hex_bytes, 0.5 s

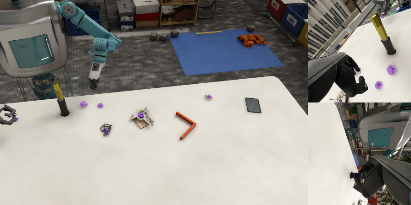R -627 996 813, 66 75 9, -1 -11 99, 0, tips 18 38 107, 19 52 108, 7 44 67. L -272 964 1028, 0 100 0, 17 0 99, 9, tips 18 -30 106, 18 -65 108, 6 -43 74. Base. Camera 1876, 3 72 69, 100 -4 0

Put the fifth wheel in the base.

6454AB6419CB77DA09FFF800800800800800800800800800800800800800800800E88800800800800800800800800800800800800
